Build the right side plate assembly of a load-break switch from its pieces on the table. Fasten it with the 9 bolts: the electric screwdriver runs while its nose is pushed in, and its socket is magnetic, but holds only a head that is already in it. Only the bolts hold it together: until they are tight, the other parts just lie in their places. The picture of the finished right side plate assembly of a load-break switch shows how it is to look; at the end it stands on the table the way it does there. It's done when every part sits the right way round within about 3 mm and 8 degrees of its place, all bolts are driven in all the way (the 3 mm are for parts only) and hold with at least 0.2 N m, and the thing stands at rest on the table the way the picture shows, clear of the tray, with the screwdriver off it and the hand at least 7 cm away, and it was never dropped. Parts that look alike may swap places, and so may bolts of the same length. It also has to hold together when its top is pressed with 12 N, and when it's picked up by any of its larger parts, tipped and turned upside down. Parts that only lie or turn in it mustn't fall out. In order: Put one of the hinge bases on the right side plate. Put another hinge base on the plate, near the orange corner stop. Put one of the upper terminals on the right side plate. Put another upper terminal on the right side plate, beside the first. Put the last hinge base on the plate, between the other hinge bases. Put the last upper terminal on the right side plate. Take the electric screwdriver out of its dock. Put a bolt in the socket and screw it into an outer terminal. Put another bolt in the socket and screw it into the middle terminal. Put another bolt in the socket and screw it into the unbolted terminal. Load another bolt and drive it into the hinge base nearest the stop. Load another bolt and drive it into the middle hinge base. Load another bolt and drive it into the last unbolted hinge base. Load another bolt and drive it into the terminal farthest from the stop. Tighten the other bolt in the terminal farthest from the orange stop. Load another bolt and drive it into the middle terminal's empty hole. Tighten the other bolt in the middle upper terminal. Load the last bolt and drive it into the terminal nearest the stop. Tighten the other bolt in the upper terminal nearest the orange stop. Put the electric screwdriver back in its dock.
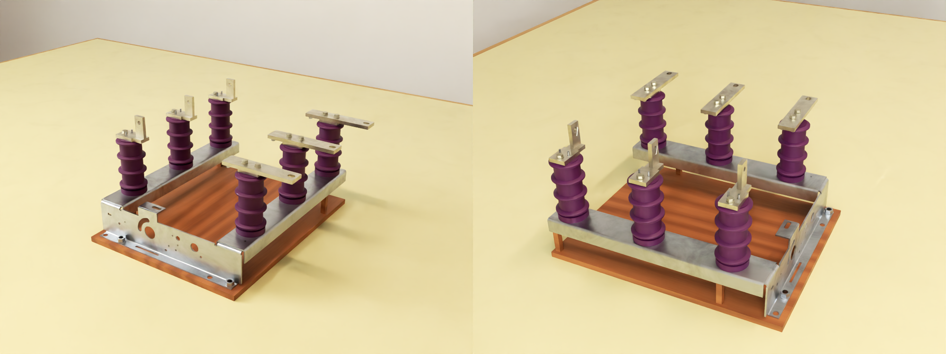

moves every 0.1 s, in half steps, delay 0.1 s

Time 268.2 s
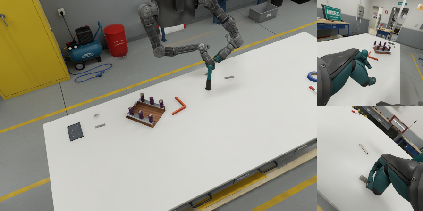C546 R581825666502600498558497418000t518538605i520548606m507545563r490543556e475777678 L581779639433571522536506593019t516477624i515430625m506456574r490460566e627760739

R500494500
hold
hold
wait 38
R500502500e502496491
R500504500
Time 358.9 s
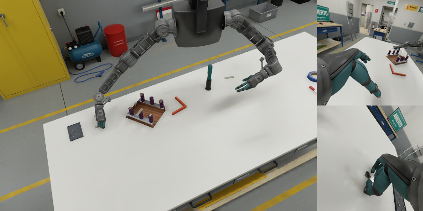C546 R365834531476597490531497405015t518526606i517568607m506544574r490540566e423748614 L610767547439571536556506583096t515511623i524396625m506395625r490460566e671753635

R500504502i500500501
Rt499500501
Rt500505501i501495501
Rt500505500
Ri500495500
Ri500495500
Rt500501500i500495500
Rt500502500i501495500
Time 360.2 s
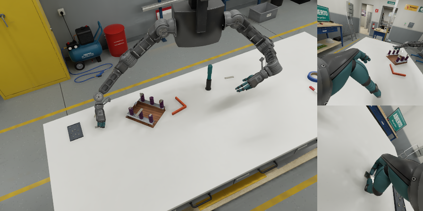C546 R365834531476597490531497405006t517531606i518559607m506544574r490540566e423748614 L610767547439571536556506583096t515511623i524396625m506395625r490460566e671753635

Rt501506498i501495498m500500497
Rm500500497r500500497
Rm500500497r500500497
Rm500500497
Rm500500497r500500497
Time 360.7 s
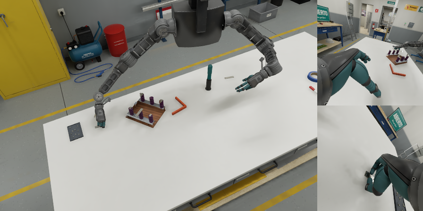C546 R364834531476597490531498405005t518532606i519560608m506544569r490541561e423748614 L610767547439571536556506583096t515511623i524396625m506395625r490460566e671753635

Rm500500497
Rm500500497r500501497e528532489
Rm500500497
R504506501i501494497m500500497r500501498
Rm500501498r500501498
hold
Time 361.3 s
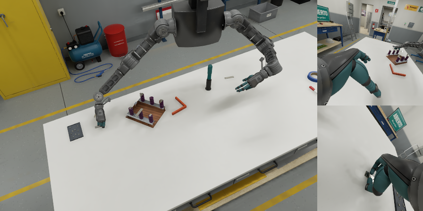C546 R364834531476597490531497405005t518532606i518560608m506544564r490542557e426752612 L610767547439571536556506583096t515511623i524396625m506395625r490460566e671753635

Rm500501499r500501499
R504502501
R504500501
R502496501
R500490500
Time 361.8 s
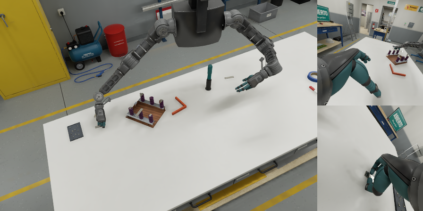C546 R365834531477597490531498405005t518532606i519560608m506545562r490543556e426752613 L610767547439571536556506583096t515511623i524396625m506395625r490460566e671753635

R500484498
R500476498
R500466502
R500462502
R498462500
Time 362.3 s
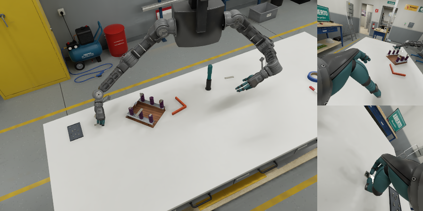C546 R365828531476597490531498405005t518532607i519560608m506545562r490543556e424751617 L610767547439571536556506583096t515511623i524396625m506395625r490460566e671753635

R498460499
R500460498
R500468500
R500478500
R500486500
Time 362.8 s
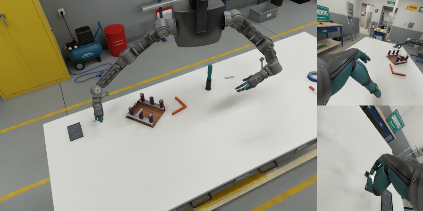C546 R365818531476597490531498405005t518532607i519560608m506545562r490543556e421748623 L610767547439571536556506583096t515511623i524396625m506395625r490460566e671753635

hold
hold
hold
hold
hold
hold
hold
hold
hold
hold
hold
Rt500505497
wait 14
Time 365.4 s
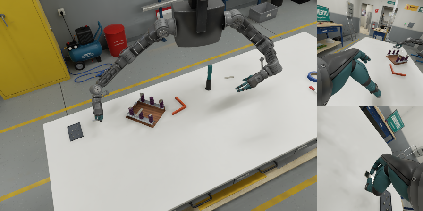C546 R365817531476597490531497405005t518532606i519560608m506545562r490543556e421747624 L610767547439571536556506583096t515511623i524396625m506395625r490460566e671753635

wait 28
Rt499505497
hold
hold
hold
hold
hold
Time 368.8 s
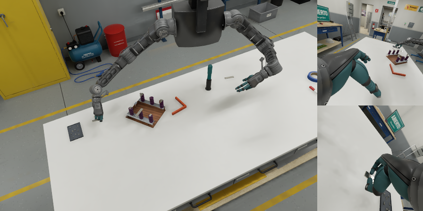C546 R365817531476597490531498405005t517532606i519560608m506545562r490543556e421747624 L610767547439571536556506583096t515511623i524396625m506395625r490460566e671753635

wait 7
Lt500498501i500501501m500502501
R505496495 L495504497500498502500t500487501i500514501m500513501
R514490488498500499500 L488510495501496506500m500513500
R528482479497502497500 L479520489505494513500t500489500m500511500
R542476471497502495500 L467530483507490519500t500491499i500508499m500511499
R558468461494502491500t501505497 L455538476508486525500t500489500i500510500m500512500
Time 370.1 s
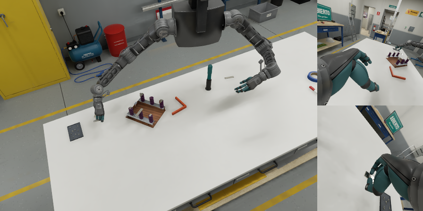C546 R369814528478597489530496405005t517532606i519560608m506545562r490543556e421747625 L606770545433565536553507585072t515497625i524410626m506409625r490460566e669755635

R569464452491504490500 L448546472511484528500t500487500i500511500m500512500
R576464450493504487500e499500506 L443550471512484530500t500488500i500512500m500512500
R581464453493502487500t500505497 L443552471510482531500t500490500i500512500m500512500
R580464458493502487500 L441552471510482533500t500491500i500506500m500505500
R583466459492504485500 L440552474512482532500t500498500i500506500m500505500
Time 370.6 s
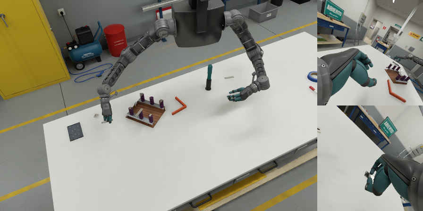C546 R389804515487598482526486405005t518532606i519560608m506545562r490543556e421748627 L591781537413541529537511592036t515480625i524428626m506429625r490460566e655767634

R585468461492502483500 L439552472512482530500t500497500i500503500
R586468466492502483500 L441550471512482530500t500498499i500503499
R587470470494502483500 L440544476509484527500t500491498i500505499m500504499r500500498
R588472474493500481500 L440538482508486523500t501487497i499507498m500506498r500500497
R591474476493500481500 L446526489506490515500t501490498i499505499r500500497
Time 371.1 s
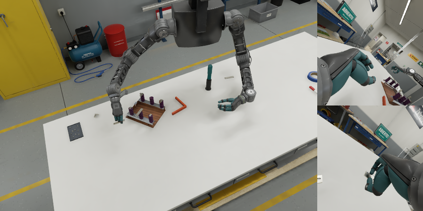C546 R413796505501597476521476405005t518532606i519560608m506545562r490543556e424751626 L574793530402512518519509598023t515472623i524435625m506434625r490460565e635777633

R592474479493502481500 L453516495504494507500t500505502i500496501m500497501r500500502
R592476481495502481500 L465508498501498504500
R593474483495500481500 L476504502500498502500t499508502e498500500
R594476487495500479500 L486500501
R595482491496500476500
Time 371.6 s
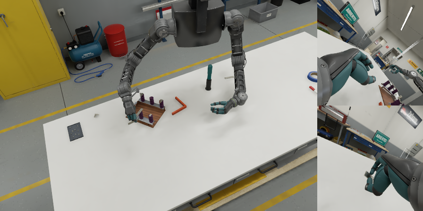C546 R439788499518594471515468407005t518532606i519560608m506545562r490543556e429756625 L563796529401505514515508599026t515474625i523432625m506432625r490460566e626779632

R596488495496500476500
R596488497497500478500
R599494500498500476500
R598500505498500474500
R597502509498498476500
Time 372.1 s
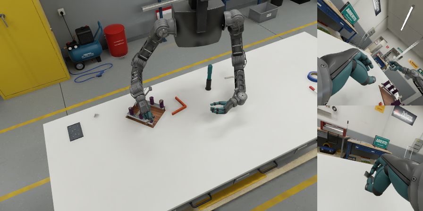C546 R466785498539587468507463407005t518532606i519560608m506545562r490543556e438764624 L563796529401505514514508599027t515474625i523432625m506432625r490460566e626779632

R597504511500498475500
R596502513502500473500
R595502516501500471500
R594504522501498471500
R593506527503498470500
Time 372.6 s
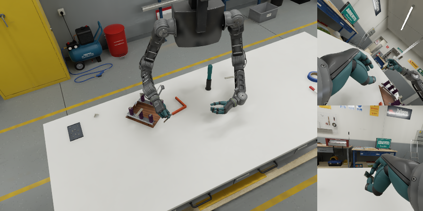C546 R494786502559574469498463407005t518532606i519560608m506545562r490543556e450772627 L564796529401505514514508599027t515474625i523432625m506432625r490460566e627779632

R592508529505498470500e559522523
R592508531505498470500
R592508537507498469500
R588508540507498469500
R587510544508496467500e514500525
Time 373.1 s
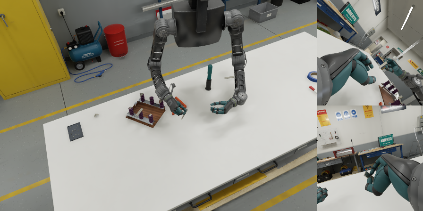C546 R520787511578556473490469405005t518532606i519560608m506545562r490543556e465777633 L564796529401505514514508599027t515474625i523432625m506432625r490460566e626779632

R586510547510496467500
R580512548510496467500e497496521
R578512551512496464500e486494518
R568514549513496468500
R557514546512498472500
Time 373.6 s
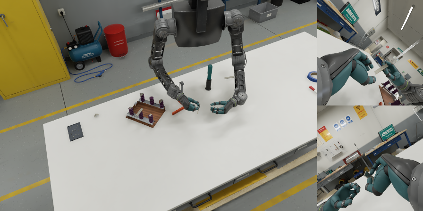C546 R543789524593531480485483403005t518532606i519560608m506545562r490543556e468777640 L564796529401505514514508599027t515474625i523432625m506432625r490460566e626779632

R544512537509498479500
R530508523507498486500e501500506
R515502511502498491500
R505500503
hold
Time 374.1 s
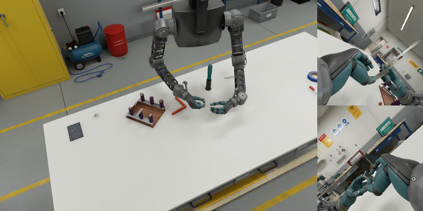C546 R552791531597518483484491402005t518533606i519560608m506545562r490543556e469777643 L563796529401505514514508599027t515474625i523432625m506432625r490460566e626779632

hold
hold
hold
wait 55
L496502501499502502500e503500495
L490504500499502504500
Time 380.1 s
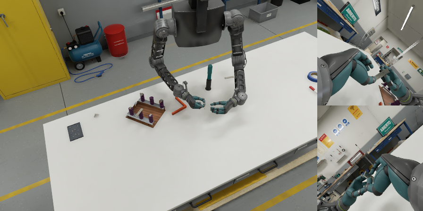C546 R552791531597518483484491402005t518533606i519560608m506545562r490543556e469777643 L563796529401505514515508599027t515474625i523432625m506432625r490460566e626779632

L482506500498502509500e493500489
L476508502499502511500
L472508505499502511500e493500487
L470506505498502509500e501498487
L476504504
